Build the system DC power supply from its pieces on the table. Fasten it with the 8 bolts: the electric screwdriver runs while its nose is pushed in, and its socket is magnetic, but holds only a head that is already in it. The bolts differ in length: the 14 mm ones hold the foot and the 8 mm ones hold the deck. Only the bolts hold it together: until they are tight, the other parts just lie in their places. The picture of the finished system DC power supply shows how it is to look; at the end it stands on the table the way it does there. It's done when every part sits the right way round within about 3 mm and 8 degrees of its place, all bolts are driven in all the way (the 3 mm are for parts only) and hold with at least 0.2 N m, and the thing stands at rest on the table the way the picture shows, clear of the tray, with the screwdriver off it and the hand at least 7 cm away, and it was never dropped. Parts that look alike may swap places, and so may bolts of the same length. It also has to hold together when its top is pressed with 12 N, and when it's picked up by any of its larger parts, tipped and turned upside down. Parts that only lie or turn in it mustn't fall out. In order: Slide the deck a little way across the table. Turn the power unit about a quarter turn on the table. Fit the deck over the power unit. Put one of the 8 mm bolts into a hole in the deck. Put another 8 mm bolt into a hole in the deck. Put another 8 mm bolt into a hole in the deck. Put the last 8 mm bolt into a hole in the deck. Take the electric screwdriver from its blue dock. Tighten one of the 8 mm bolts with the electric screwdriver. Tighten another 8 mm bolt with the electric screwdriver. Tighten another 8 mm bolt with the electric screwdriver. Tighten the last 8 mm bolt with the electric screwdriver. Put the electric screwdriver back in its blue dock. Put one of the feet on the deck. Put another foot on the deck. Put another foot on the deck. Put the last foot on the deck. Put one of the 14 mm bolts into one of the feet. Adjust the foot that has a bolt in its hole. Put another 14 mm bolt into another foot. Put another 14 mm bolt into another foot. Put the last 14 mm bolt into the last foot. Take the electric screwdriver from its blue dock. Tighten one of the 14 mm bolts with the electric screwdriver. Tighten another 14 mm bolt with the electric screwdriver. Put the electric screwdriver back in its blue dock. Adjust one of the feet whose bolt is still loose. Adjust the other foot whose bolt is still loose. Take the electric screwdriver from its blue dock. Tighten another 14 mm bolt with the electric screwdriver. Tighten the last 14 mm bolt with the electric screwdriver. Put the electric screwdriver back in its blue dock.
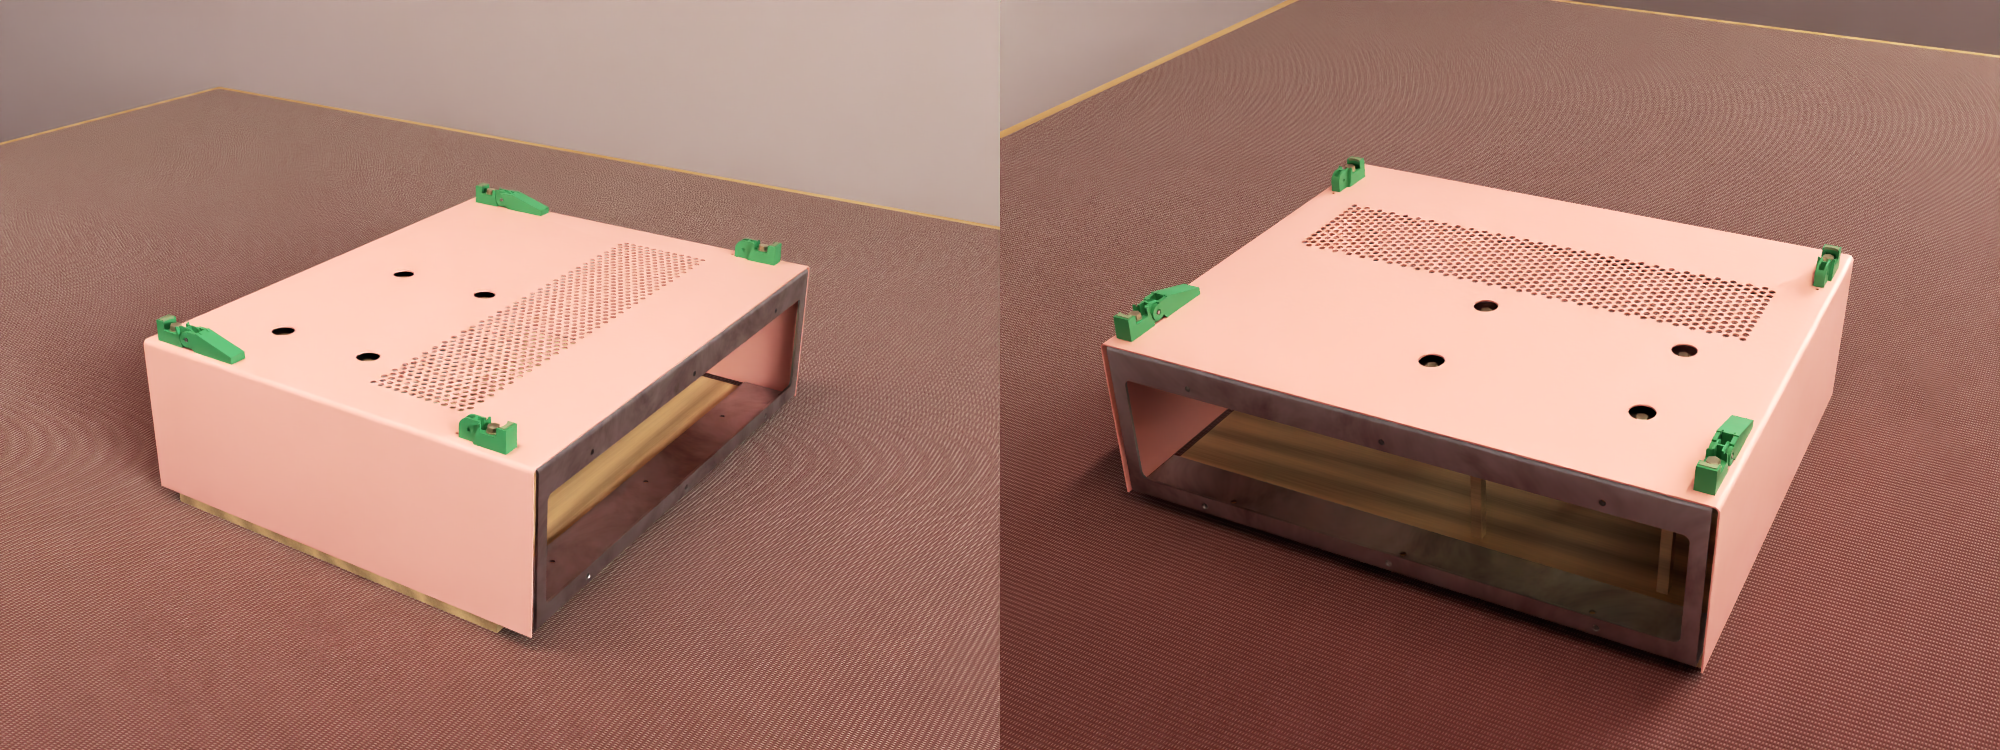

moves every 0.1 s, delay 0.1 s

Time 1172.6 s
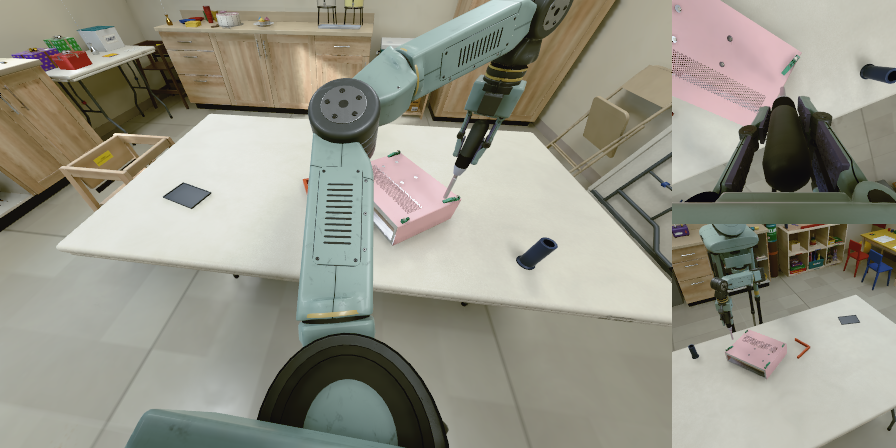C549 R572571366501600499582498442032e495536326

R456499478499509500500
R457500478499509501500
R458500479499509501500
R464502482499508500500
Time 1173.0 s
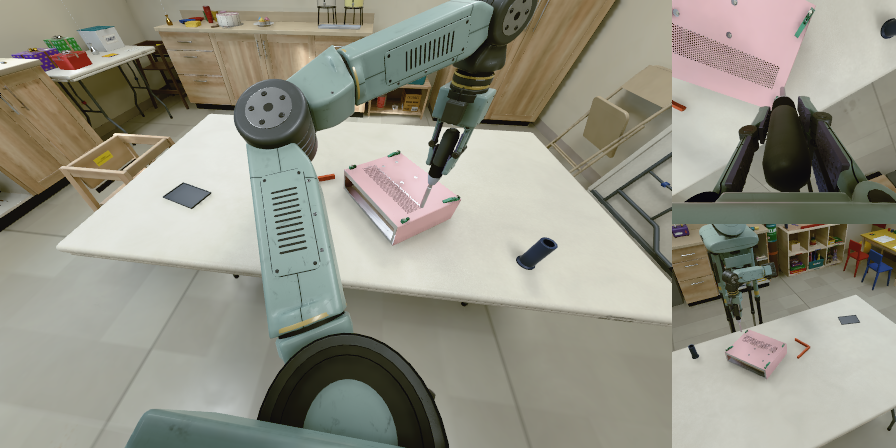C549 R553571356501600499573498432032e474536321

R471504486499506500500
R481506491499504501500
R490506494499503501500
R496503497
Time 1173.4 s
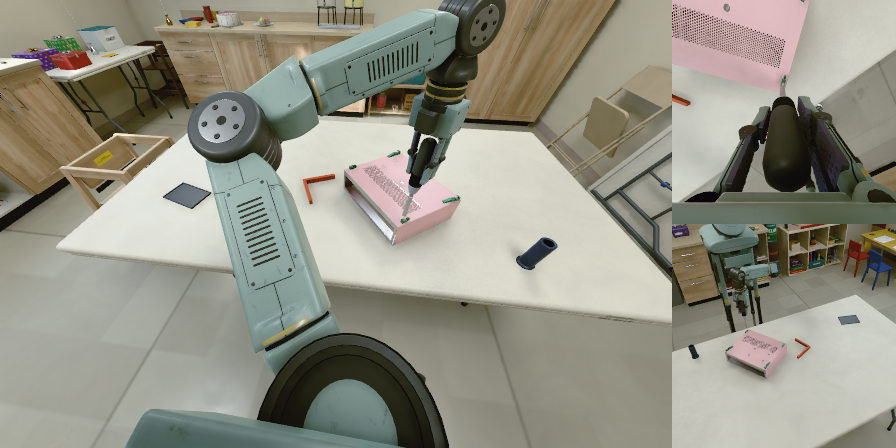C549 R544573352501600498568498426032e464538318

hold
hold
hold
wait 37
R502500502
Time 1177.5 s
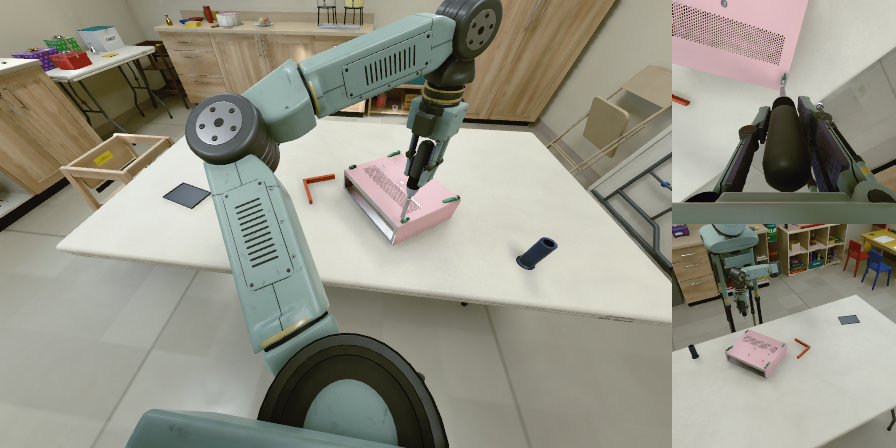C549 R544574352501600498568498426032e464539318

R505501504
R506502505
R506503504
R504503502
